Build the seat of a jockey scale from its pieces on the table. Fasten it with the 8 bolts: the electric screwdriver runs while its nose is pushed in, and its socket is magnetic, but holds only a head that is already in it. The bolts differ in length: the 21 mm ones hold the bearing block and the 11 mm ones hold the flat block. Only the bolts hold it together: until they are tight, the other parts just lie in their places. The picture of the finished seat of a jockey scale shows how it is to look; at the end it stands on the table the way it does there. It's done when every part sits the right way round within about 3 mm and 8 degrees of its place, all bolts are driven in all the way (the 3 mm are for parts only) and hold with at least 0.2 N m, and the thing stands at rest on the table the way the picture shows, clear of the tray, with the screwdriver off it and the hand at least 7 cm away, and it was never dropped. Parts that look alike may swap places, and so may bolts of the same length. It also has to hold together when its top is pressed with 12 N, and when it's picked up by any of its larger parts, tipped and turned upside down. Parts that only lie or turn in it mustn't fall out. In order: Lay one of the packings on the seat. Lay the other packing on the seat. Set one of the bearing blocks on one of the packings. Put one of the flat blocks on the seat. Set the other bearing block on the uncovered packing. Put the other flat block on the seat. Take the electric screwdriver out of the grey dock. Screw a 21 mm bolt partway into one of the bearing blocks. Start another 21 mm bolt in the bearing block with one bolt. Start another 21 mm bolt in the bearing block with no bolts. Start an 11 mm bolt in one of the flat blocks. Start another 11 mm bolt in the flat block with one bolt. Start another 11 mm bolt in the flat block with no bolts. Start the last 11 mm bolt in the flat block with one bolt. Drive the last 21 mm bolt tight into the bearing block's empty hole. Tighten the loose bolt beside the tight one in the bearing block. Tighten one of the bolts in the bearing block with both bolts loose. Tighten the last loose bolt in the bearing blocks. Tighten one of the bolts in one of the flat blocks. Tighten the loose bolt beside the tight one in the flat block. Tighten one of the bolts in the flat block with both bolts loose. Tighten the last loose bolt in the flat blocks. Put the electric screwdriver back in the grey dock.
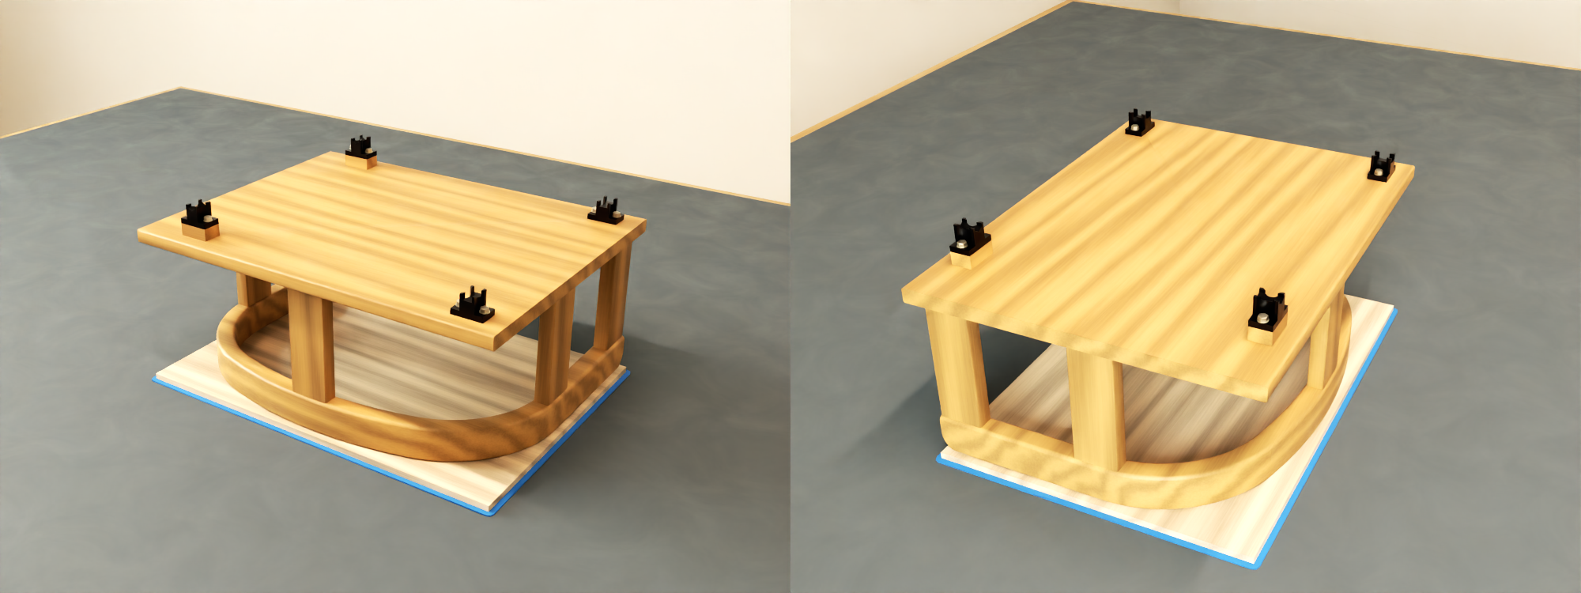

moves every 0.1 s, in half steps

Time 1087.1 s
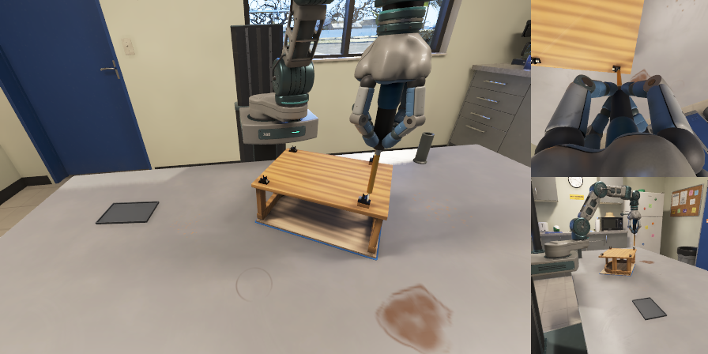C530 R547537351502600495542495409016t500483654i517500655m500518655r483500655e526469423

Ri472501481m502466473r531501478
R500506500i472501481m502466473r531501478
R498508501t501518490i472501481m502465473r531501478
Rt501518490i472501481m502465473r531501478
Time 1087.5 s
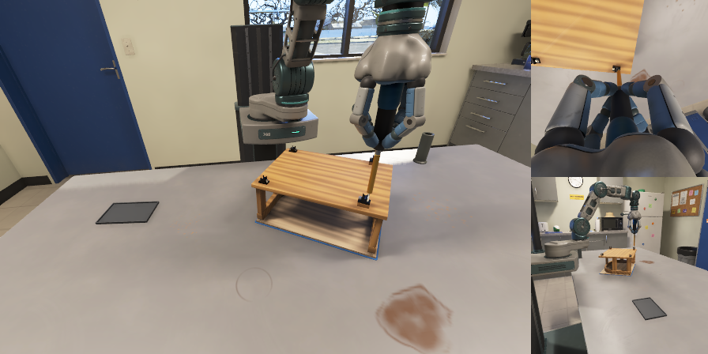C530 R547537351502600495542495409016t500483654i517500655m500518655r483500655e526469423

R499506498t501518490i472501481m502465473r531501479
Ri472501481m502466473r531501479
Ri472501481m502466473r531501479
Ri472501481m502465473r530501479
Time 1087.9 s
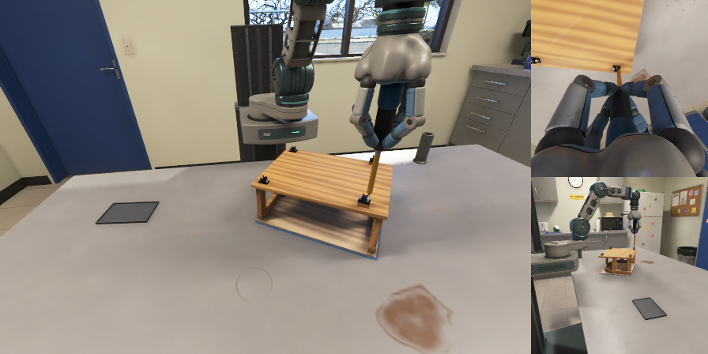C530 R547537351502600495542495409016t500483654i517500655m500518655r483500655e526469423

Ri472501481m502465473r530501479
Ri472501481m502465473r530501479
Ri472501481m502466473r531501479
Ri472501481m502466473r531501479
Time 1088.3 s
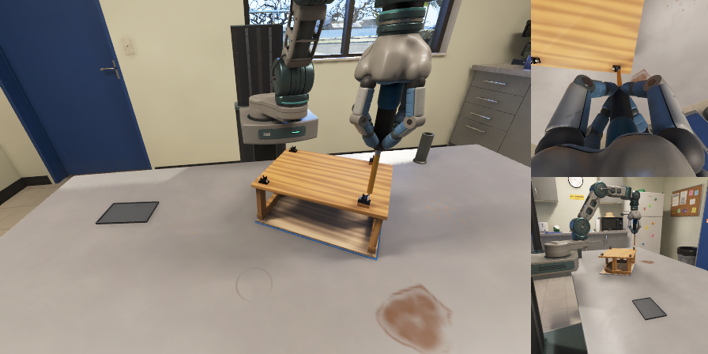C530 R547537351502600495542495409016t500483654i517500655m500518655r483500655e526469423

Ri472501481m502465473r530501479
Ri472501481m502465473r530501479
Ri472501481m502465473r530501479
R502506499i472501481m502466473r531501479
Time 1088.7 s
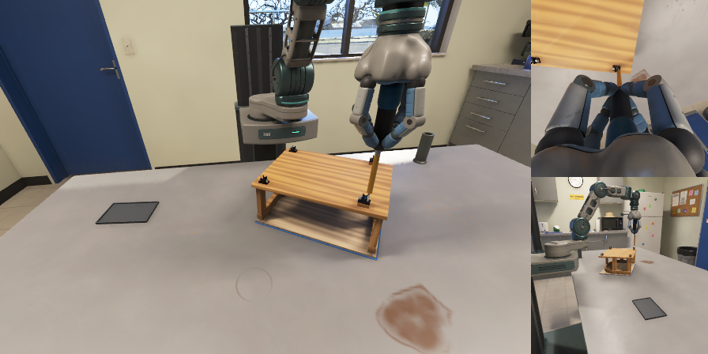C530 R547537351502600495542495409016t500483654i517500655m500517655r483500655e526469423

Ri472501481m502466473r530501478
Ri472501481m502466473r530501478
R501508502i472501481m502465473r530501478
R499508502i472501481m502465473r530501479
